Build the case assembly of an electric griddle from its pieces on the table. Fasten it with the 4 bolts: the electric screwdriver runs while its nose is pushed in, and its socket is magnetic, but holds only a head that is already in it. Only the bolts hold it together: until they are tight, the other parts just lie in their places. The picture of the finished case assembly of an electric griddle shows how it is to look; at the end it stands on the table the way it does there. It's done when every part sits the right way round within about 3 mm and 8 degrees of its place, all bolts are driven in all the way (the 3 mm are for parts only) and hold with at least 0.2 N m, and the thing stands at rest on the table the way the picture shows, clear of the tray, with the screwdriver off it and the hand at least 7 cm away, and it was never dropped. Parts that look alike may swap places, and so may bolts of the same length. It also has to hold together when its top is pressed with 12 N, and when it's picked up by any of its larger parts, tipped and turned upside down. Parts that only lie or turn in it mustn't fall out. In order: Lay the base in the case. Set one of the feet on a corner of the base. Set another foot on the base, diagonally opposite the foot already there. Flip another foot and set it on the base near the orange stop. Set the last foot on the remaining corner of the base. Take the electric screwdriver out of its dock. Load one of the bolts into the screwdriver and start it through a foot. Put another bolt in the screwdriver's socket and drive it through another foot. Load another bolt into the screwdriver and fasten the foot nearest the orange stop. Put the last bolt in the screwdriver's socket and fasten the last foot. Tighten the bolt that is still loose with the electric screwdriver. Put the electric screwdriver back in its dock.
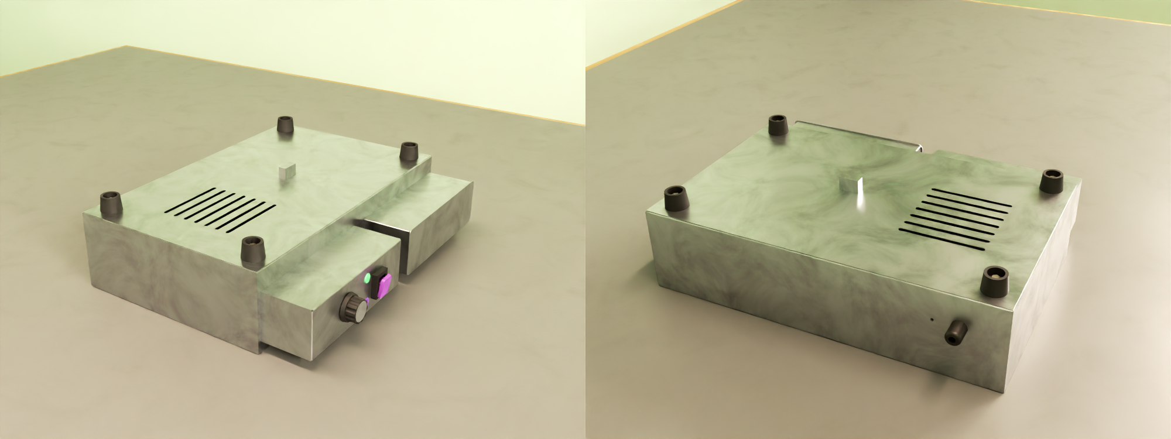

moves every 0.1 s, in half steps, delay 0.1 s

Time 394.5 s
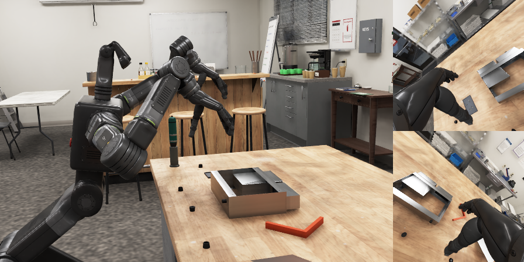C510 R510558576501600501599499517096t515488623i521606624m504606625r487607622l472604602e451562526 L514542669499600499402499482096t515512623i521394624m504394625r487393622l472396602e472522738

R498496502 L497498503
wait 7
L498498500
hold
hold
hold
hold
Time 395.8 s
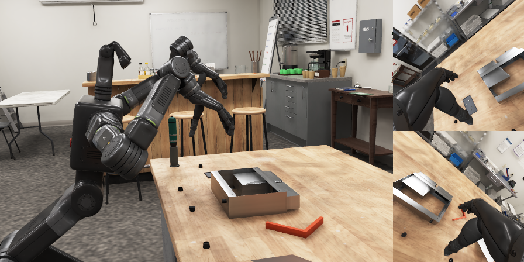C510 R510558576501600501599499517096t515488623i521606624m504606625r487607622l472604602e452562527 L514542669499600499402499482096t515512623i521394624m504394625r487393622l472396602e472522738

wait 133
B500499500
B500496500
B500491500
B500485500
B499479500
B499474500
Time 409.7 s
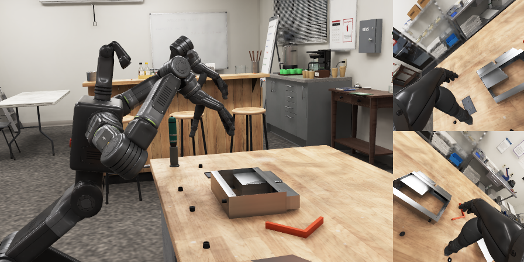C510 R510558572500600501599499517096t515488623i521606624m504606625r487607622l472604602e452562521 L515542665499600499402499482096t515512623i521394624m504394625r487393622l472396602e473522732

B499470500
R496498501 B500465500
B500461500
B499456500
B499452501
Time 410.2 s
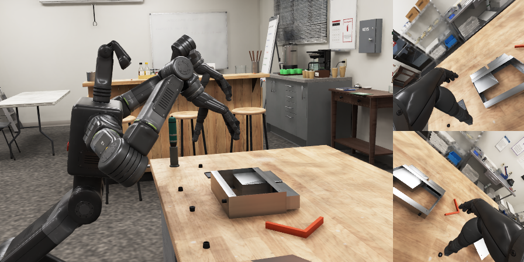C510 R514558551500600501599499517096t515488623i521606624m504606625r487607622l472604602e455562501 L518542645499600499402499482096t515512623i521394624m504394625r487393622l472396602e476522713

B499449501
B499446500
B499443500
B499440500
B499438500
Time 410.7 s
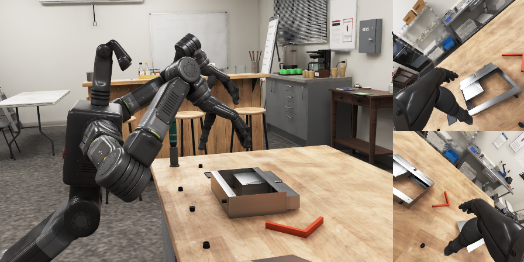C510 R518558522501600501599499517096t515488623i521606624m504606625r487607622l472604602e460562472 L522542616499600499402499481096t515512623i521394624m504394625r487393622l472396602e481522684

B499437500
B499435501
B498434501
B498433500
B499434500
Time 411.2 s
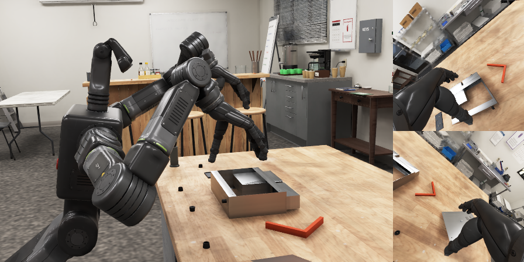C510 R523558492500600501599499517096t515488623i521606624m504606625r487607622l472604602e466562438 L527542585499600499402499481096t515512623i521394624m504394625r487393622l472396602e486522650

B499434500
B499436500
B499436500
B499437501
B499440501
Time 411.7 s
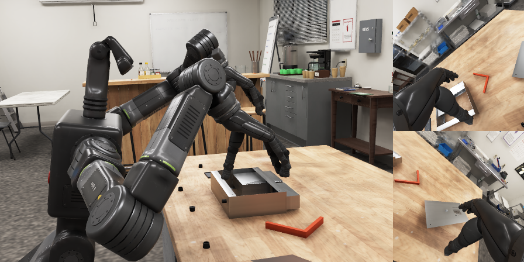C510 R530558454501600501598499517096t515488623i521606624m504606625r487607622l472604602e472562404 L533542547499600499402499481096t515512623i521394624m504394625r487393622l472396602e491522616

B499443500
B499446500
B499450500
B499453500
B499457500
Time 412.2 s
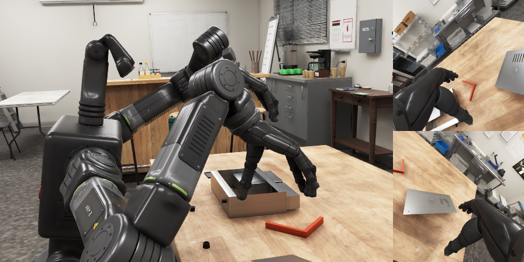C510 R534558428501600501598499517096t515488623i521606624m504606625r487607622l472604602e476562377 L538542522499600500402499481096t515512623i521394624m504394625r487393622l472396602e496522588

B499461500
B499466500
B499471500
B500476501
B500481500
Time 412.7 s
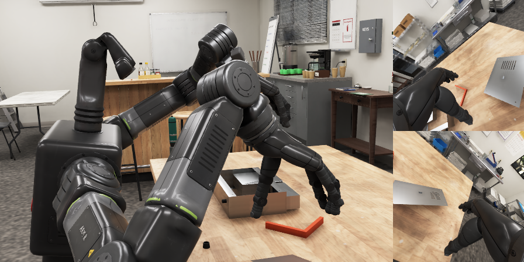C510 R537558410500600501598499517096t515488623i521606624m504606625r487607622l472604602e479562360 L540542503499600500402499481096t515512623i521394624m504394625r487393622l472396602e498522571

B500486500
B500491500
hold
hold
hold
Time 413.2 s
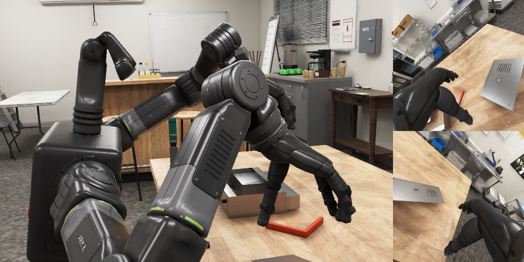C510 R538558405501600501598499517096t515488623i521606624m504606625r487607622l472604602e480562355 L542542498499600499402499481096t515512623i521394624m504394625r487393622l472396602e499522567

hold
hold
hold
hold
hold
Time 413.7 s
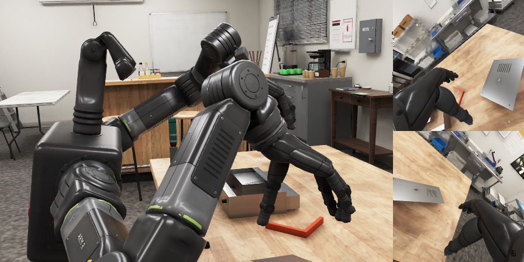C510 R538558405500600501598499517096t515488623i521606624m504606625r487607622l472604602e480562355 L541542498499600499402499481096t515512623i521394624m504394625r487393622l472396602e499522567

hold
hold
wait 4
Li498500500m500513500r500505501
Li496500500m500539491r500528499l501515506
Li495500500m501555468r501559478l505546502
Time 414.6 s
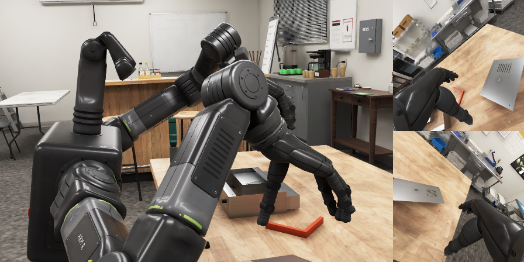C510 R538558405500600501598499517096t515488623i521606624m504606625r487607622l472604602e480562355 L541542498499600499402499481093t515512623i519395624m504413624r487404623l472400605e499522567

Lm502544454r502557452l507562477
Li498500500m502520462r503531449l505544453
Lr501506469l502515461
Ll500499480
Ll501499495
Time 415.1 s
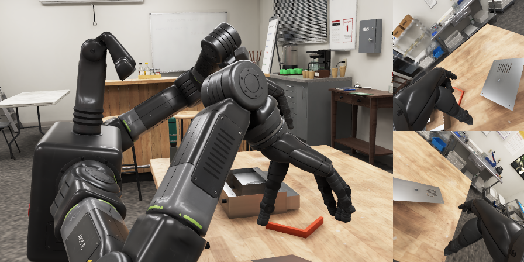C510 R538558405500600501598499517096t515488623i521606624m504606625r487607622l472604602e480562355 L541542498499600499402499481072t515512623i515395624m506456575r490460567l478461562e499522567

Ll501500498
Ll501500499
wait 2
L500502500500502500500
L502508500498504500500e498498502
L509520496496508501500t500494502i500505502e496500509
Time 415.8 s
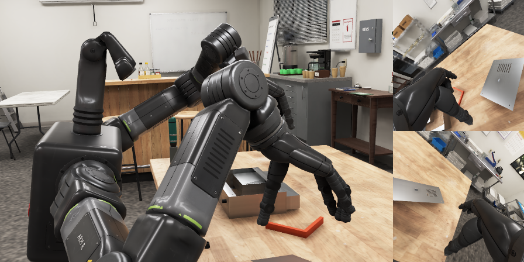C510 R538558405500600501598499517096t515488623i521606624m504606625r487607622l472604602e480562355 L542543498498600499401498483071t515512623i515395624m506456575r490460566l479461560e499522567

Re498500500 L517530492494514501500t500489502i500511502e497502513
L528548486493522504500t500489501i500511501
L537560480491528504500t500490499i500512496e515542511
Re498500498 L544578476489532504500t500492495i500510491
L548580473487534505500t499490490i500512484
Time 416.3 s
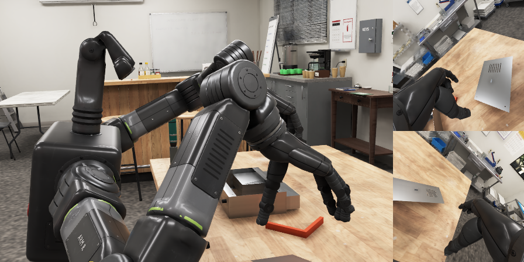C510 R538558405500600501598500517096t515488623i521606624m504606625r487607622l472604602e481564356 L551559493493600492400494505043t515494622i515416619m506456575r490460566l479461560e501530570

L541572471486536503500t501488484i501511487
L537580474486536503500t501490487i501510492
L541580473486536503500t501489492i501508498
L546580474487534505500t500497497i500501498m500500499l500500499
L546578474489534504500t500490497i501508497m500500497r500500498l500500498
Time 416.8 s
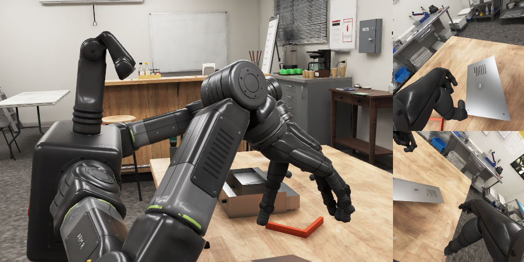C510 R538558405501600501598499517096t515488623i521606624m504606625r487607622l472604602e480562355 L561577486487598485406492533022t516480607i517428608m506456575r490460566l479461560e507547569

L545578472488536503500t501485495i502514494m500500497r500500497l500500497
L545578472486536503500t502482494i503516493m500500497r500500497
L543574472487534505500t502487496i502511496m500500497r500500497l501499497
L538566476489530504500t500510504i498489506m500500502r500500502l500500502
L530556479490524502500m500500502r500500502l500501503
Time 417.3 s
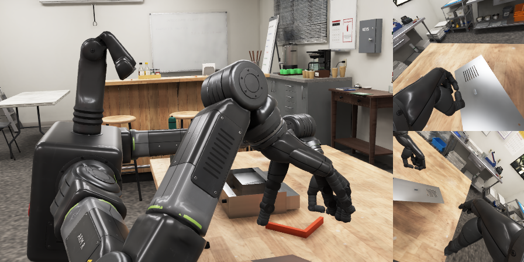C510 R538558405501600501598499517096t515488623i521606624m504606625r487607622l472604602e480562355 L572596479477595481421493560000t518464602i519442603m507456571r490460563l479460557e510563559

L523542485492518502500m500500502r500500502
L514526491496512499500m500500502r500500502
L505512497498506498500
L500504500
hold
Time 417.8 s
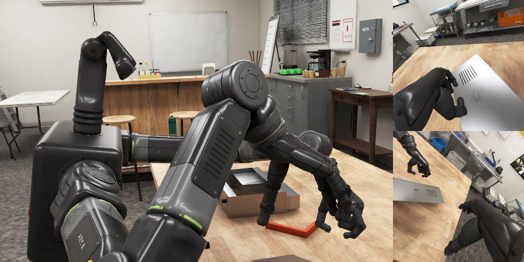C510 R538558405501600501598499517096t515488623i521606624m504606625r487607622l472604602e480562355 L575603477475595479427495568017t517476606i517430608m507456574r490460566l478461559e511568552

L498498500500500500500
hold
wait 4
L498496502
hold
hold
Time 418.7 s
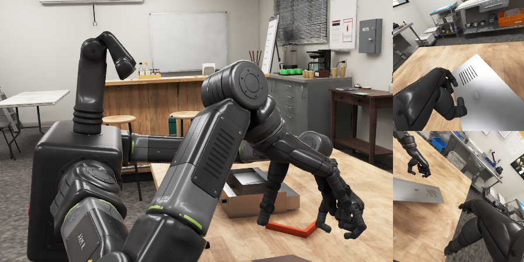C510 R538558405500600501598499517096t515488623i521606624m504606625r487607622l472604602e480562355 L576603477475595480427495568017t517476606i517430608m507456574r490460566l478461559e511568552

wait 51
L496500501
L493506497
L491518494
L485532487e498512500
L478544484502500500500
L473548481
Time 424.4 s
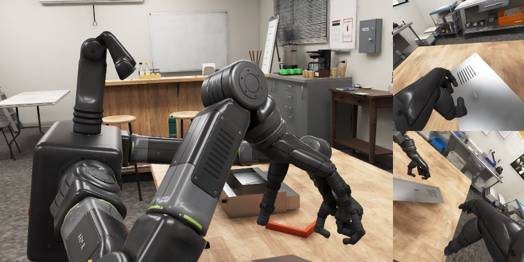C510 R538558405500600501598499517096t515488623i521606624m504606625r487607622l472604602e480562355 L574608475475595480427495568017t517476606i517430608m507456574r490460566l478461559e511570552

L476550483
L481542488
L486536491
L489528494
L491522494
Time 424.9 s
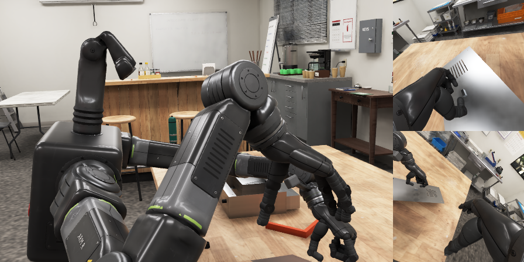C510 R538558405500600501598499517096t515488623i521606624m504606625r487607622l472604602e480562355 L569620471475595481427494568017t517476606i517430608m507456574r490460566l478461559e509577553

L493512497
L494506499
hold
hold
L498498502
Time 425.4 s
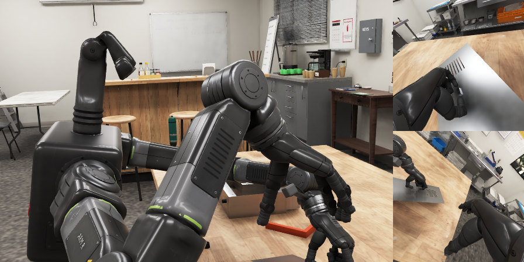C510 R538558405501600501598499517096t515488623i521606624m504606625r487607622l472604602e480562355 L568622470475595481427495568017t517476606i517430608m507456574r490460566l478461559e509578553

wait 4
L498500500
hold
L496502499
L496502499
L496504501
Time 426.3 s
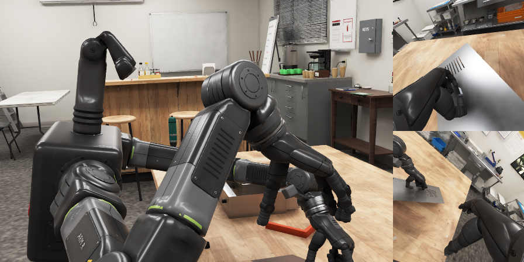C510 R538558405500600501598499517096t515488623i521606624m504606625r487607622l472604602e480562355 L568623470475595481427495568017t517476606i517430608m507456574r490460566l478461559e509578552

L498502500
L498502500
L498502498
L496502499
L498498500
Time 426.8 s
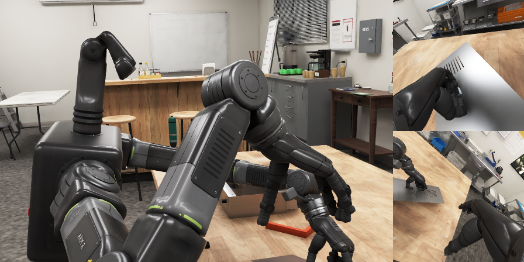C510 R538558405501600501598499517096t515488623i521606624m504606625r487607622l472604602e480562355 L568624470475595480427495568017t517476606i517431607m507456574r490460566l478461559e509579552

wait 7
Lt500497500i500502500
Lt500492500i501508500
Li500504500
Lt500496498i500504498m500500499r500500499l501500499
Lt501491495i502509495m500500497r500500497l501499498
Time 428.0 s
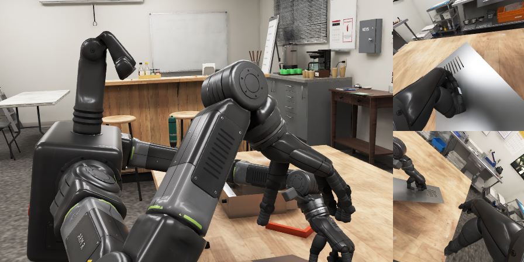C510 R538558405500600501598499517096t515488623i521606624m504606625r487607622l472604602e480562355 L568624470475595481427495568007t517469606i518436607m507456574r490460566l479461559e509579552

Lt502485492i503515492l501500497
L498494502t502485493m500500497r500500497l501500497
Lt502483492i503516492m500500497r500500497
Lt502483491m500500497r500500497l500500498
Lt502483490i503517490m500500497r500500497l500500498
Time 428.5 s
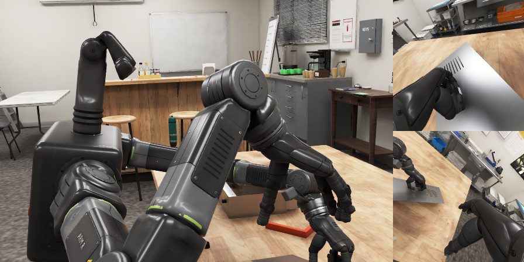C510 R538558405501600501598499517096t515488623i521606624m504606625r487607622l472604602e480562355 L568624470475595481427495568004t517467606i518438607m507456568r490460561l479461555e509579552

Lm500500497r500500497l500500498
Lt501484490i502517490m500500497r500499497l500499498
Lt501484491m500500497l500499498
Lt501485492i499516491
Lm500499498r500499499l500499499
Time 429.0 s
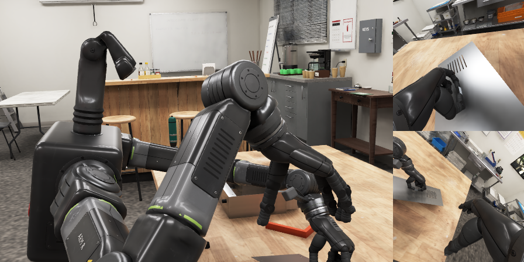C510 R538558405500600501598499517096t515488623i521606624m504606625r487607622l472604602e480562355 L568624470475595481427495568004t518466606i522438608m507456564r490460558l479460552e509579552

Li499515491
Lt501486492m500499499r500499499l500499499
Lt502487492i499514491r499499499l500499499
Lt503487493i500514492r499499499
Lt503485491i500516490r500498499
Lt504484490i501517489
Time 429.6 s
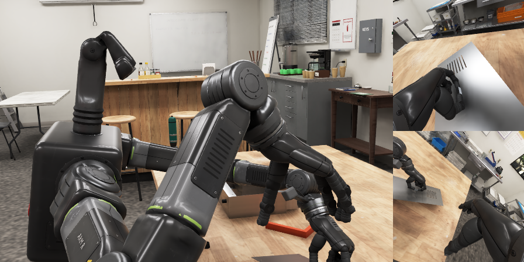C510 R538558405500600501598499517096t515488623i521606624m504606625r487607622l472604602e480562355 L568624470475595480427495568005t517466606i520438608m507455563r490458556l478458551e509579552

Lt503482489i501519488r500499500
hold
hold
Lt504481489i504518489
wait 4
L498496502
L498492502
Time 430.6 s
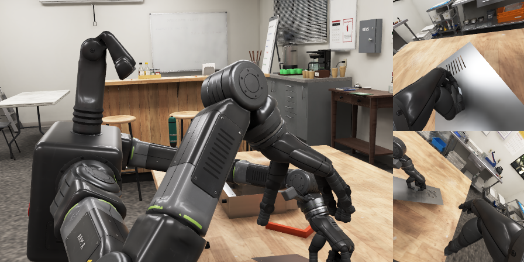C510 R538558405500600501598499517096t515488623i521606624m504606625r487607622l472604602e480562355 L568624470475595481427495568005t517467606i518439608m507455563r490457556l478458551e509579552

L498484502
L498474500
L498462500
L498454500
L496450501
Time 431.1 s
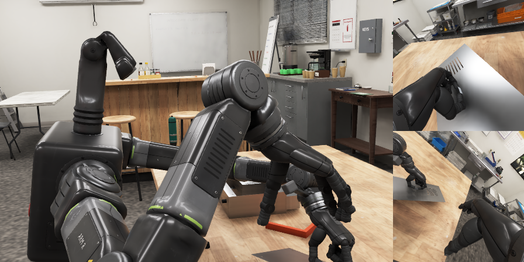C510 R538558405501600501598499517096t515488623i521606624m504606625r487607622l472604602e480562355 L568618470475595481427495568005t519467606i518439608m507455563r490457556l478458551e509576553

L496450501
L497460503
L498470502t502481489i504519488
hold
hold
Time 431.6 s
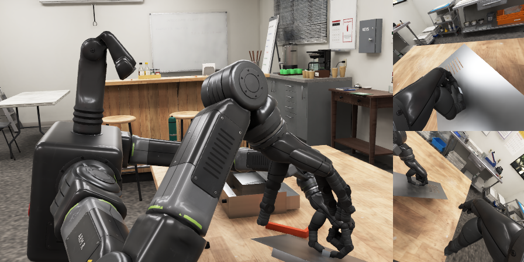C510 R538558405500600501598499517096t515488623i521606624m504606625r487607622l472604602e480562355 L568610470475595481427495568005t519467606i518439608m507455563r490457556l478458551e510572553

hold
Lt501481490
hold
hold
Lt502482489i504518488
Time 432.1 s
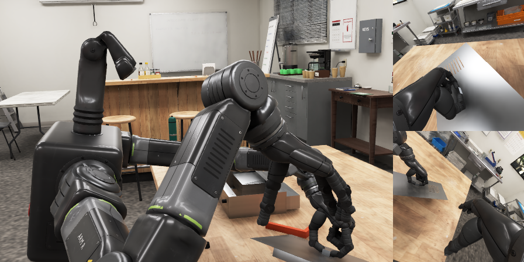C510 R538558405500600501598499517096t515488623i521606624m504606625r487607622l472604602e480562355 L568610470475595481427495568005t518467607i518439608m507455563r490457556l478458551e510572553

hold
Li504518488
Lt502482490
hold
hold
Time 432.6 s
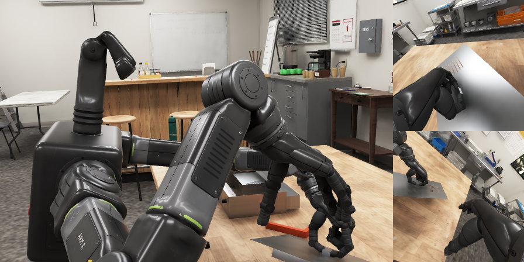C510 R538558405500600501598499517096t515488623i521606624m504606625r487607622l472604602e480562355 L568610470475595481427495568005t519467607i518439608m507455563r490457556l478458551e510572553

hold
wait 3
Lt501482490
hold
hold
hold
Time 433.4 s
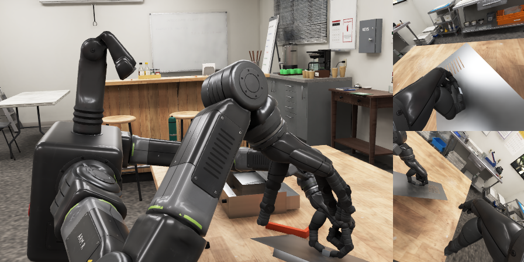C510 R538558405500600501598499517096t515488623i521606624m504606625r487607622l472604602e480562355 L568610470475595481427495568005t518467607i518439608m507455563r490457556l478458551e510572553

hold
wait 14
Li504518487
hold
hold
hold
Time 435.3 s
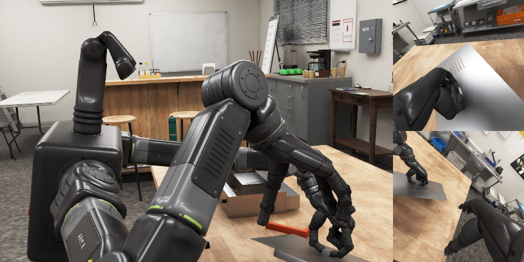C510 R538558405500600501598499517096t515488623i521606624m504606625r487607622l472604602e480562355 L568610470475595481427495568005t518467607i518439608m507455563r490457556l478458551e510572553

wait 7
L498492502
L498486502
L498478500
L496468499
L496458499
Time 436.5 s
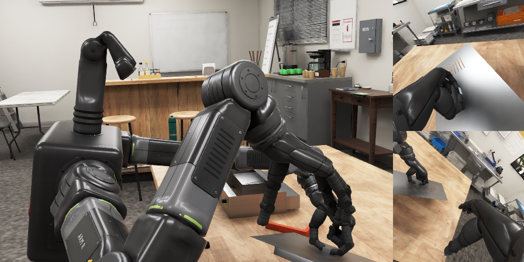C510 R538558405500600501598499517096t515488623i521606624m504606625r487607622l472604602e480562355 L568608470475595481427494568005t518467607i518439608m507455563r490457556l478458551e510571553

L498450500
L498450502
L499454504e503470497
L498464502
L499474504
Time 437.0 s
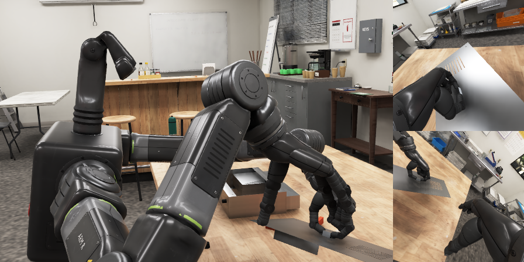C510 R538558405500600501598499517096t515488623i521606624m504606625r487607622l472604602e480562355 L568597470475595481427495568005t518467607i518439608m507455563r490457556l478458551e511565553

L497482503
hold
hold
hold
Li504519487
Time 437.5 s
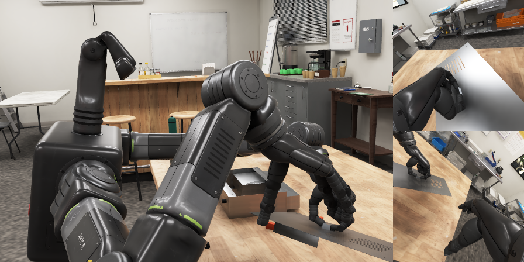C510 R538558405500600501598499517096t515488623i521606624m504606625r487607622l472604602e480562355 L568595470475595481427495568005t518467607i518439608m507455563r490457556l478458551e511564553

hold
hold
B500501500
B500507500
Lt502483491 B500518500
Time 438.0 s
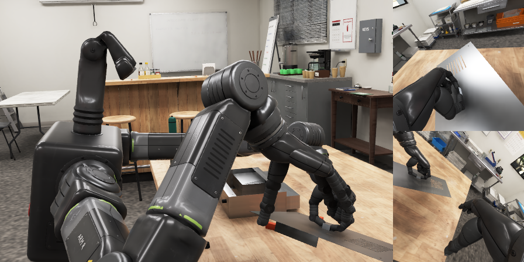C510 R538558406500600501598499517096t515488623i521606624m504606625r487607622l472604602e479562356 L568595471475595481427494568005t517467607i519439608m507455563r490457556l478458551e511564554

B499531499
B499542499
B499552499
Li503518487 B498560499
B498563499
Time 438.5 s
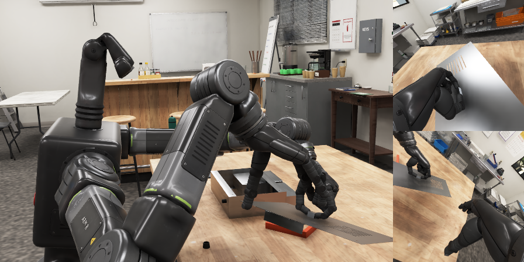C510 R532558429501600501599499517096t515488623i521606624m504606625r487607622l472604602e475562379 L563595494475595481427495568005t517467607i519439608m507455563r490457556l478458551e506564577

B498565499
B499565499
B499563498
B499558499
B499550499
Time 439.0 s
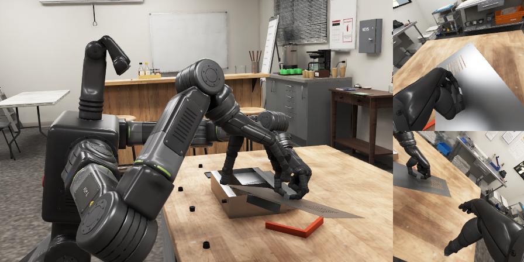C510 R525558461500600501599499517096t515488623i521606624m504606625r487607622l472604602e467562412 L556595526475595481427495569005t517467607i519439608m507455563r490457556l478458551e500564609

Lt503483491 B499541499
B499530499
B499517500
hold
L499496494502500500500
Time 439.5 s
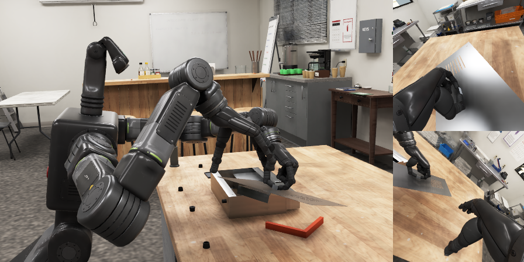C510 R522558475501600501599499516096t515488623i521606624m504606625r487607622l472604602e463562425 L553595539475595481428495569005t518467607i519439608m507455563r490457556l478458551e497564622

hold
hold
hold
hold
hold
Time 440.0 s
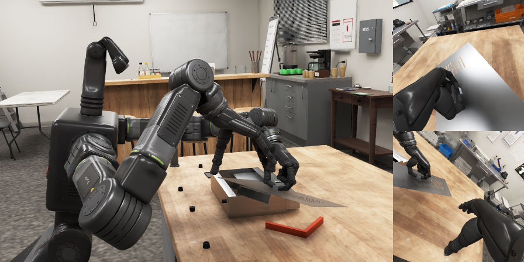C510 R522558474501600501599499517096t515488623i521606624m504606625r487607622l472604602e464562425 L553595539475595481428494569005t518467607i519439608m507455563r490457556l478458551e497564622

L498496500
hold
hold
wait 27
Li503518486
hold
